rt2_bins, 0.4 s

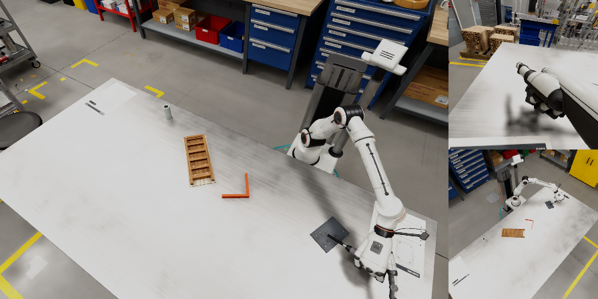R 661 461 770, 16 43 -89, 96 -29 4, 0, tips 92 136 113, 31 53 87, 8 50 78, -17 52 69, -40 56 88. Base. Camera 1151 50 1847, -54 -32 -78, -51 86 0

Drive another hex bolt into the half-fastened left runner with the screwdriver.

0 124 118 128 128 128 128 255 128 128 128 128 128 128 128 128 128 128 128 128 128 128 128 128 128 128
